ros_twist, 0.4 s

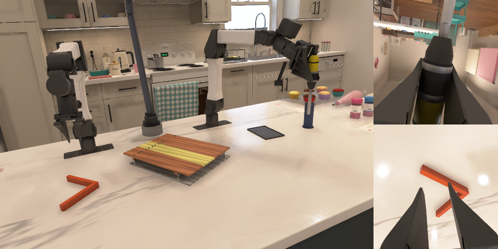R 260 -342 128, 19 -5 -98, 10 99 -3, 30. L 512 460 260, 89 11 -44, -10 99 6, 32. Camera 1169 -317 412, -88 38 -30, 41 91 -7

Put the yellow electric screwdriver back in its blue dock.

right_twist: {linear: {x: -0.018, y: -0.020, z: 0.007}, angular: {x: 0.07, y: 0.05, z: -0.30}}
right_gripper: {position: 0.030}
left_twist: {linear: {x: -0.111, y: 0.192, z: 0.010}, angular: {x: -0.03, y: -0.06, z: 0.66}}
left_gripper: {position: 0.022}
